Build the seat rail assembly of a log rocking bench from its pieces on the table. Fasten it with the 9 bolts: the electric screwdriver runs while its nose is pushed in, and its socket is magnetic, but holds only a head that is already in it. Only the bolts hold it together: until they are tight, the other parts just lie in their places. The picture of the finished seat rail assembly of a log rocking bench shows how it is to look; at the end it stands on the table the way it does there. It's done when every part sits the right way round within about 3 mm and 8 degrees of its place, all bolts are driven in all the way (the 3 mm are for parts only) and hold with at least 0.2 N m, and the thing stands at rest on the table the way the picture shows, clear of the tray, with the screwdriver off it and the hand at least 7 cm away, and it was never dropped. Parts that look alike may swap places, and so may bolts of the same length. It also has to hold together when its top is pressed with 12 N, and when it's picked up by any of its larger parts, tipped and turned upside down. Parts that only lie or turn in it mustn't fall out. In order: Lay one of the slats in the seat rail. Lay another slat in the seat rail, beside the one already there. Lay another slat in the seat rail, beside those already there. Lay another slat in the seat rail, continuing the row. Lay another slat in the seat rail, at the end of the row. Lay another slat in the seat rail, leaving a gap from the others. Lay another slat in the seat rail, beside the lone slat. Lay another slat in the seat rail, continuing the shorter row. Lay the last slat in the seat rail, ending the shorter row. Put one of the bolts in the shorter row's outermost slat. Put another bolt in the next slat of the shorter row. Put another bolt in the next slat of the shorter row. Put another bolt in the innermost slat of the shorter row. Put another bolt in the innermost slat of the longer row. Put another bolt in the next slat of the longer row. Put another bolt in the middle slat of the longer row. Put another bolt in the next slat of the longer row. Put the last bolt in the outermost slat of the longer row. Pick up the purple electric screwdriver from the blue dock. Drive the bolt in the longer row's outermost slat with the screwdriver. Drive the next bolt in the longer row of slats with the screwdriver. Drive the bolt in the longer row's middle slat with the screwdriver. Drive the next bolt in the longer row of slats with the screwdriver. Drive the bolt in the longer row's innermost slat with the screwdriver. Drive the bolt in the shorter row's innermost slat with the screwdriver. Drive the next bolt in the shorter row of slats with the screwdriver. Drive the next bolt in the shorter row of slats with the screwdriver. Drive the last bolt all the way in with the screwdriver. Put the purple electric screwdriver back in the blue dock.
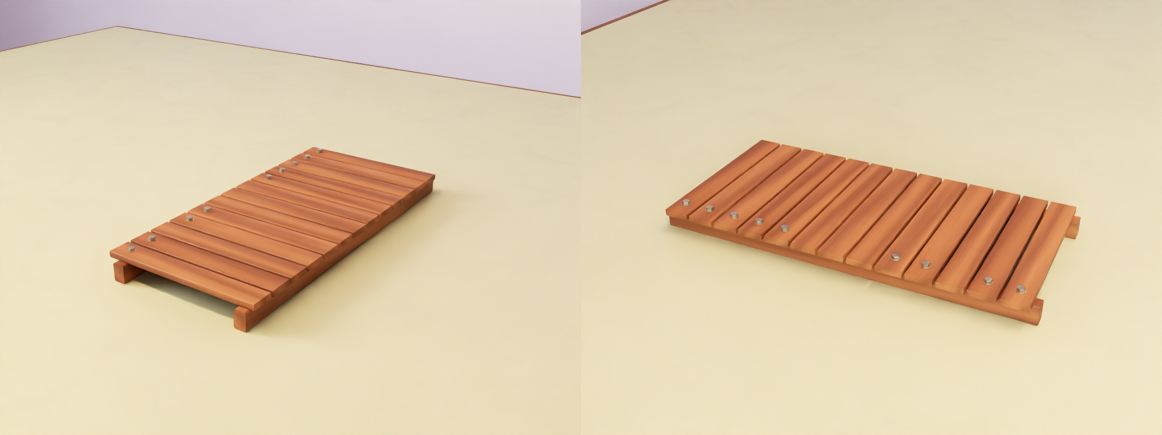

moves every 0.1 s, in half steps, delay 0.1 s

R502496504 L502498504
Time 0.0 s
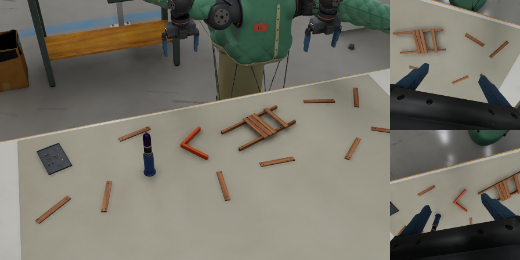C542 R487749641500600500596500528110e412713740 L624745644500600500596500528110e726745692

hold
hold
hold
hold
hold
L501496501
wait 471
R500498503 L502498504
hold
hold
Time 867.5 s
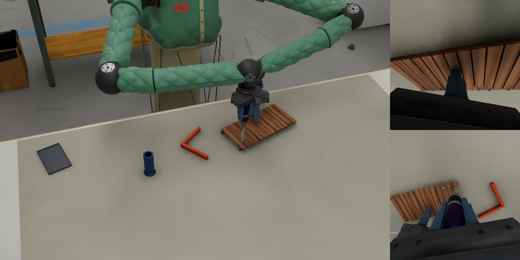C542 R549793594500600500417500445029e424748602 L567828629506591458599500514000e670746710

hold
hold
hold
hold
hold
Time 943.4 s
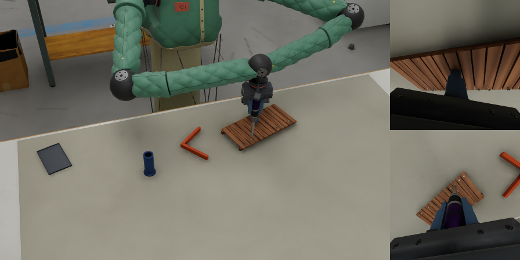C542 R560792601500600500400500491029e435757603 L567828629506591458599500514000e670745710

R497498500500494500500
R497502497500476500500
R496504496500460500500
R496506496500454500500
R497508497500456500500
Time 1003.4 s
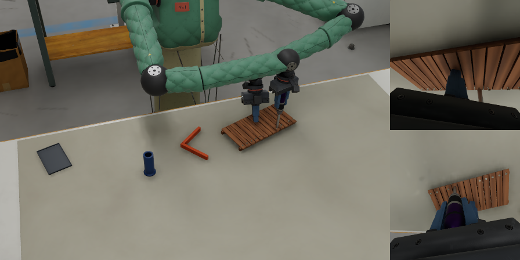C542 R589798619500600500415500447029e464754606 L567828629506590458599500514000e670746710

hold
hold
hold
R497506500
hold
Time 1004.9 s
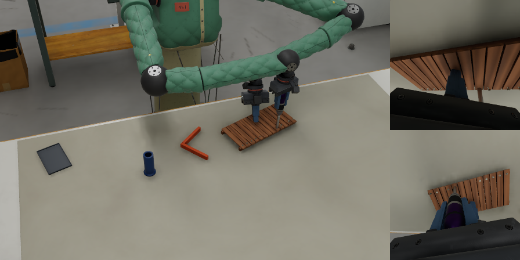C542 R589799619500600500415500447029e464754606 L567828629506591458599500514000e670746710

hold
R497508500
hold
hold
hold
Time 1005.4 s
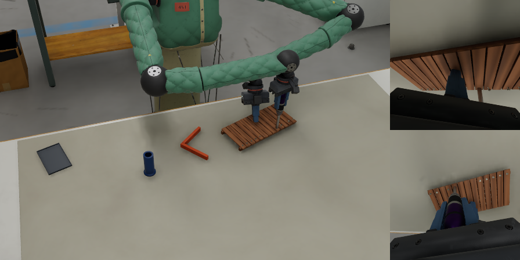C542 R589799619500600500415500447029e464755606 L567828629506591458599500514000e670746710

hold
hold
R499508501
hold
hold
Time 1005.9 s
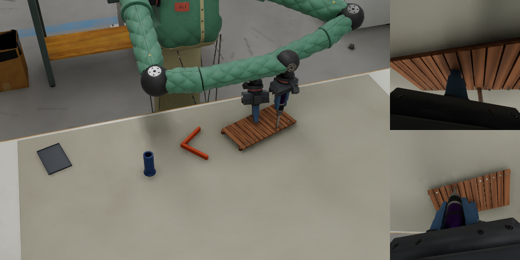C542 R589800619500600500415500447029e464755606 L567828629506591458599500514000e670746710

hold
hold
hold
hold
hold
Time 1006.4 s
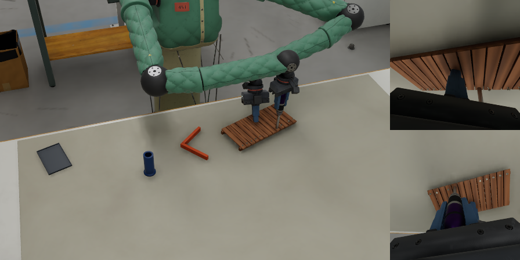C542 R589800619500600500415500447029e464755606 L567828629506591458599500514000e670746710

hold
Re501480496
hold
hold
hold
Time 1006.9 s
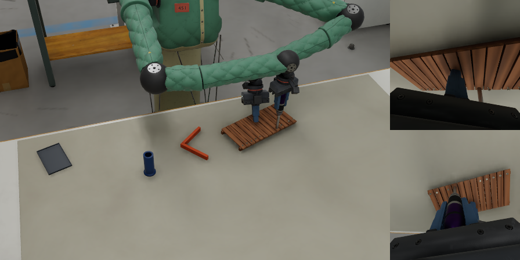C542 R589800619500600500415500447029e464751605 L567828629506591458599500514000e670746710

hold
hold
hold
hold
hold
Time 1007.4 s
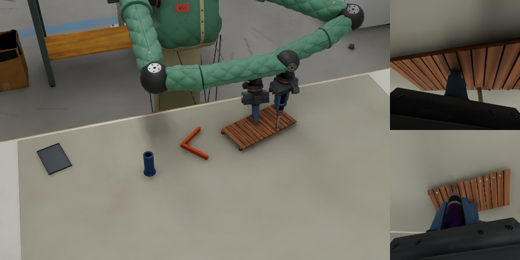C542 R589800619500600500415500447029e464751605 L567828629506591458599500514000e670746710

hold
hold
hold
hold
hold
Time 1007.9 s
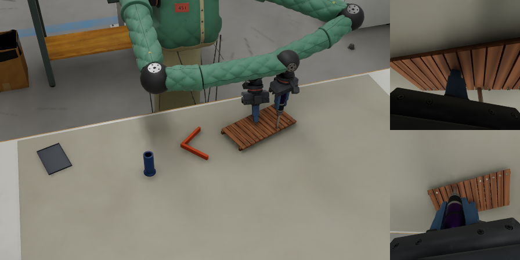C542 R589800619500600500415500447029e464751605 L567828629506591458599500514000e670746710

hold
hold
hold
hold
hold
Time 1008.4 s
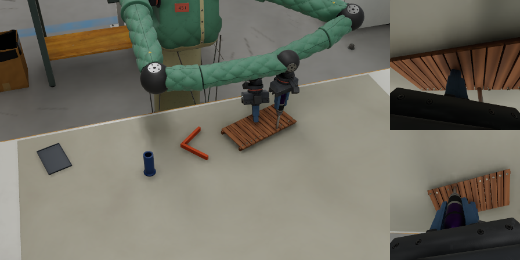C542 R589800619500600500415500447029e464751605 L567828629506591458599500514000e670746710

hold
hold
hold
hold
hold
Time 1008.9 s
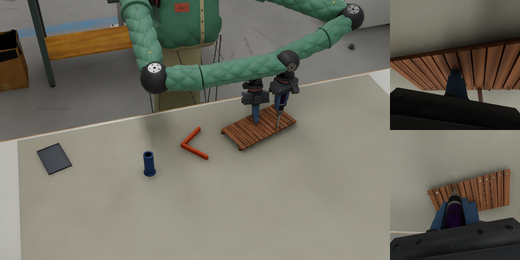C542 R589800619500600500415500447029e464751605 L567828629506591458599500514000e670746710

hold
hold
hold
hold
hold
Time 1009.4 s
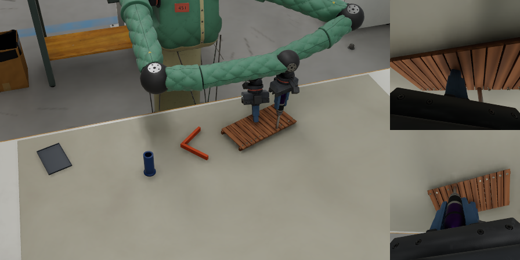C542 R589800619500600500415500447029e464751605 L567828629506591458599500514000e670746710

hold
hold
hold
hold
hold
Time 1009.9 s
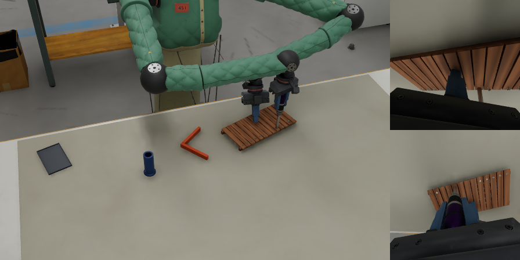C542 R589800619500600500415500447029e464751605 L567828629506591458599500514000e670746710

hold
hold
hold
hold
hold
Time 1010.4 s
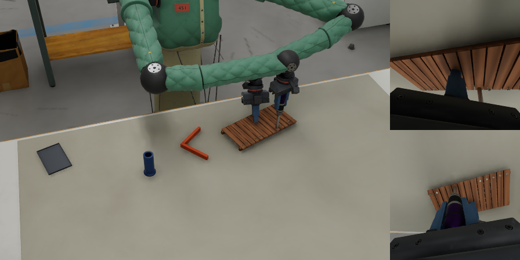C542 R589800619500600500415500447029e464751605 L567828629506591458599500514000e670746710

hold
hold
hold
hold
hold
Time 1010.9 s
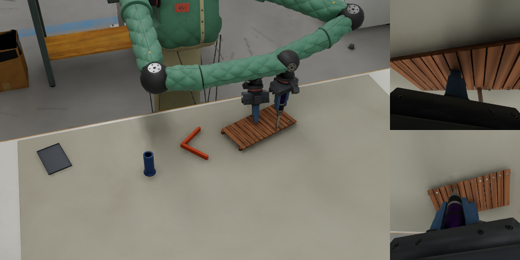C542 R589800619500600500415500447029e464751605 L567828629506591458599500514000e670746710

hold
hold
hold
hold
R499502501
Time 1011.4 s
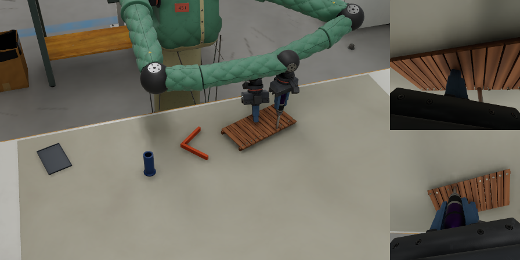C542 R589800619500600500415500447029e464751605 L567828629506591458599500514000e670746710

R499496501
R497490503
R497480503
R502468507
R507456512
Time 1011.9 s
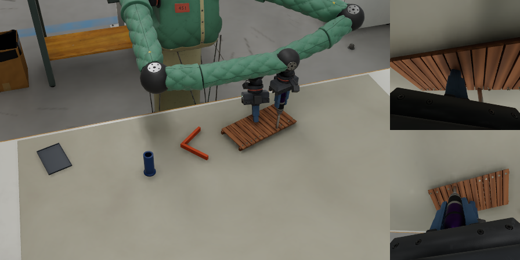C542 R589797620500600500415500447029e464750605 L567828629506591458599500514000e670746710

R515468519 L499506501
R519484523
R515496519 L499508501
hold
hold
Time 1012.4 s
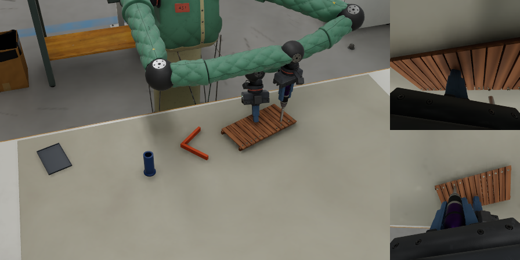C542 R593792624500600500415500447029e468747606 L567828629506591458599500514000e670746710

L499508501
hold
hold
hold
hold
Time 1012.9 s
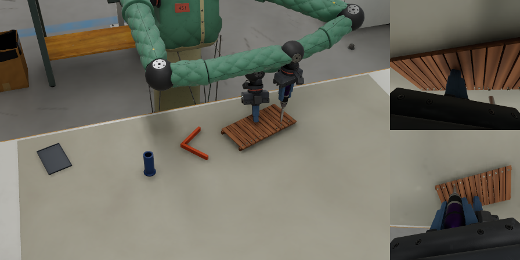C542 R593792624500600500415500447029e468747606 L567828629506591458599500514000e670746710

hold
hold
hold
hold
hold
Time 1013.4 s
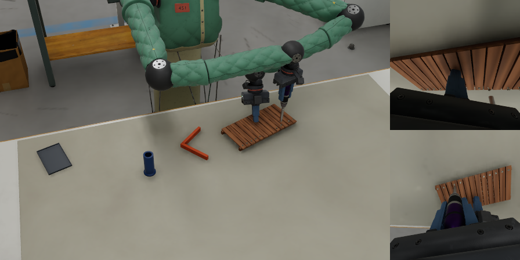C542 R593792624500600500415500447029e468747606 L567828629506591458599500514000e670746710

hold
hold
hold
hold
hold
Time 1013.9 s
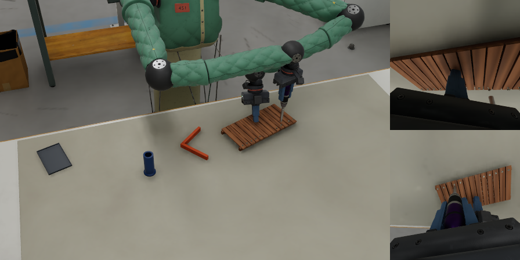C542 R593792624500600500415500447029e468747606 L567828629506591458599500514000e670746710

hold
hold
hold
hold
hold
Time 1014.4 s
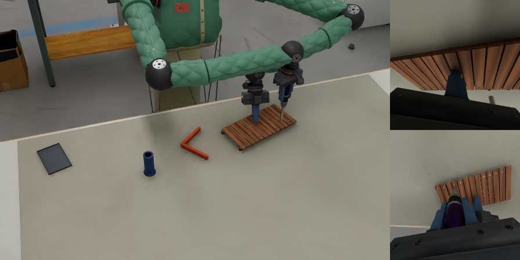C542 R593792624500600500415500447029e468747606 L567828629506591458599500514000e670746710

hold
hold
hold
hold
hold
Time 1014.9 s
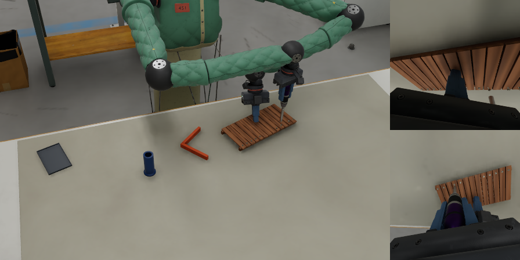C542 R593792624500600500415500447029e468747606 L567828629506591458599500514000e670746710

hold
hold
hold
hold
hold
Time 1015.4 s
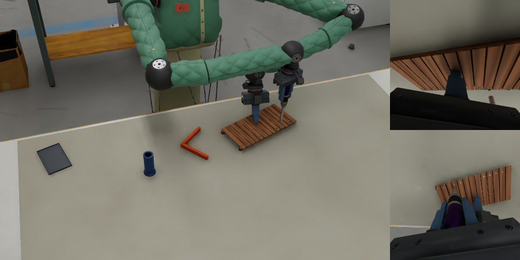C542 R593792624500600500415500447029e468747606 L567828629506591458599500514000e670746710

hold
hold
hold
hold
hold
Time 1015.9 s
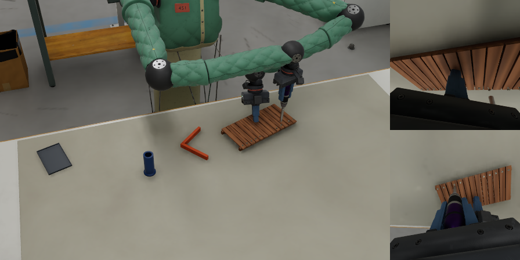C542 R593792624500600500415500447029e468747606 L567828629506591458599500514000e670746710

hold
hold
hold
hold
hold
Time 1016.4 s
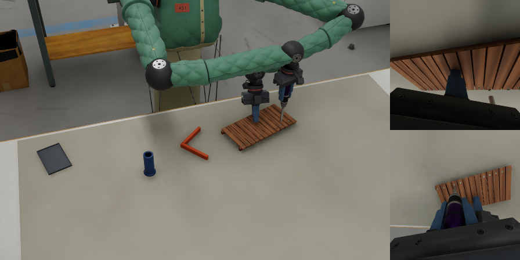C542 R593792624500600500415500447029e468747606 L567828629506591458599500514000e670746710

hold
hold
hold
hold
hold
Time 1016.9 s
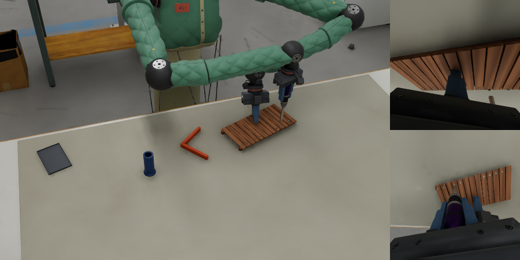C542 R593792624500600500415500447029e468747606 L567828629506591458599500514000e670746710

hold
hold
hold
hold
hold
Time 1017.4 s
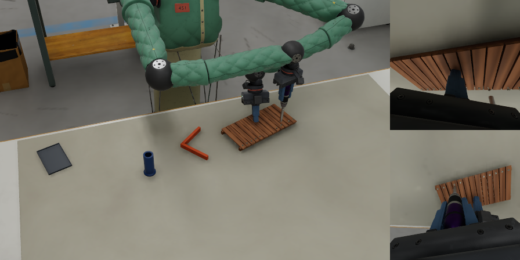C542 R593792624500600500415500447029e468747606 L567828629506591458599500514000e670746710

hold
hold
hold
hold
hold
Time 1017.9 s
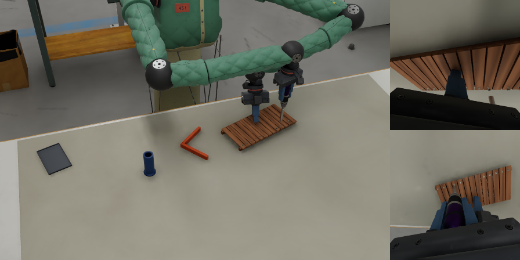C542 R593792624500600500415500447029e468747606 L567828629506591458599500514000e670746710

hold
hold
hold
hold
hold
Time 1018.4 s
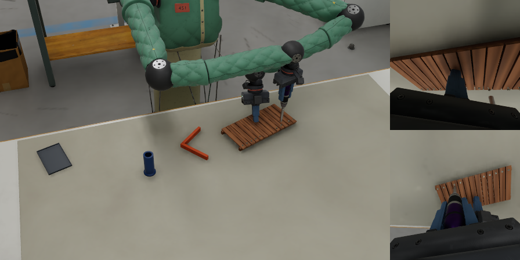C542 R593792624500600500415500447029e468747606 L567828629506591458599500514000e670746710

hold
hold
hold
hold
hold
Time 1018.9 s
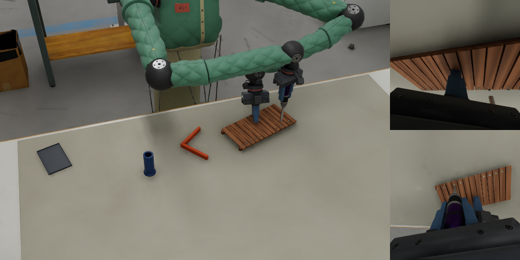C542 R593792624500600500415500447029e468747606 L567828629506591458599500514000e670746710

hold
hold
hold
hold
hold
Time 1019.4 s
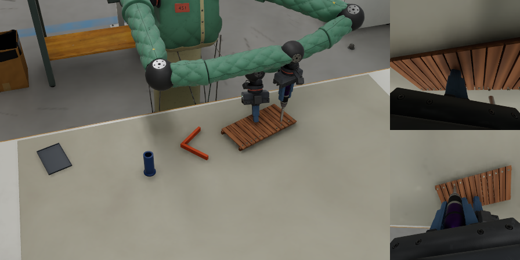C542 R593792624500600500415500447029e468747606 L567828629506591458599500514000e670746710

hold
hold
hold
hold
hold
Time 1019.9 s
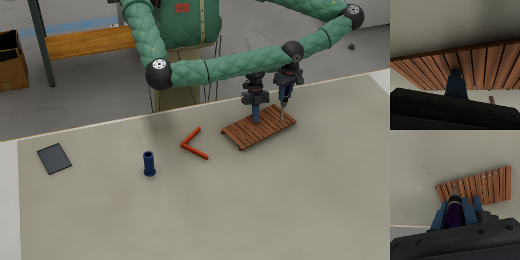C542 R593792624500600500415500447029e468747606 L567828629506591458599500514000e670746710

hold
hold
hold
hold
hold
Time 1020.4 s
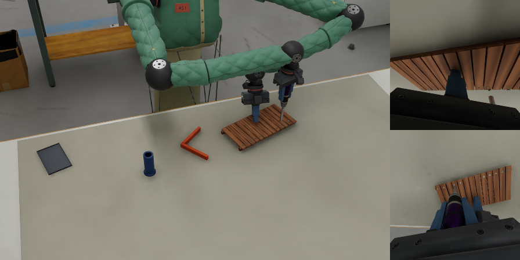C542 R593792624500600500415500447029e468747606 L567828629506591458599500514000e670746710

hold
hold
hold
hold
hold
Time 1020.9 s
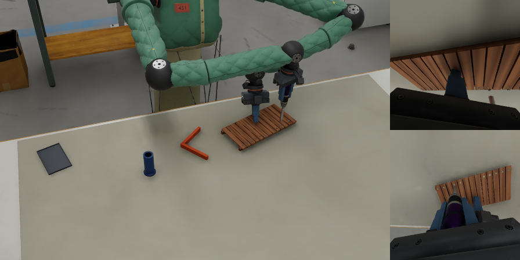C542 R593792624500600500415500447029e468747606 L567828629506591458599500514000e670746710

hold
hold
hold
hold
hold
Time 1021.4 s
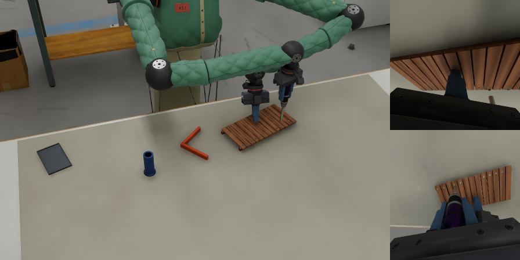C542 R593792624500600500415500447029e468747606 L567828629506591458599500514000e670746710

hold
hold
hold
R499498501500496500500
R500500500500480500500
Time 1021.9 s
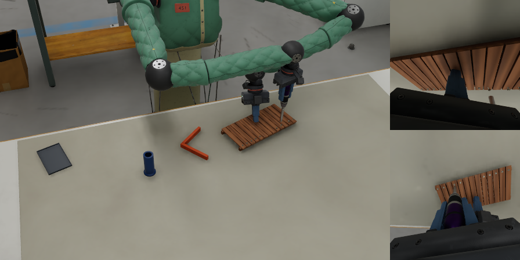C542 R593792624500600500415500447029e468747606 L567828629506591458599500514000e670746710

R500504497500464500500
R501506496500456500500
R501506499500458500500
R500508500500468500500
R499508501501480499500
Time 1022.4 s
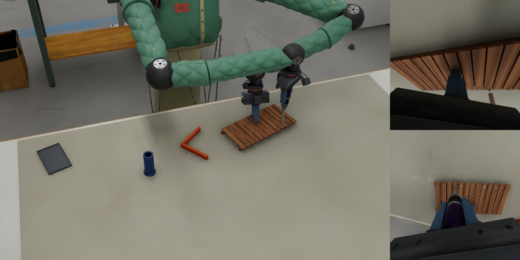C542 R594795623500600500437500422029e469747606 L567828629506591458599500514000e670746710

R497506500
R497500500499498499500
R499498501
R499498501
hold
